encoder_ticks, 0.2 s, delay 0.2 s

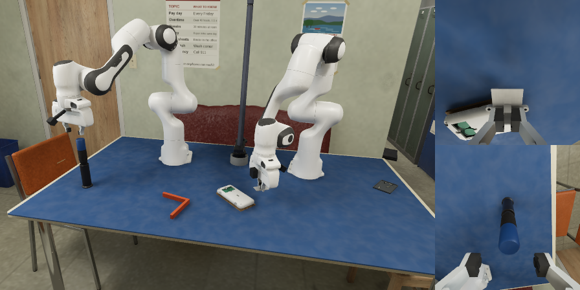R joints 8 -7 -45 133 -7 53 -19, 448 -669 280, -1 -1 -100, -25 -97 1, 60. L joints 6 9 26 156 -14 17 -17, 390 136 84, 0 1 -100, 88 47 0, 7. Camera 1489 128 681, -92 -16 -36, -18 98 2
2135,1966,1531,3556,1970,2647,1833,60,2112,2147,2342,3818,1887,2247,1851,7

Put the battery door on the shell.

2135,1967,1531,3556,1971,2647,1832,60,2266,2219,2317,3714,1842,2280,2152,5
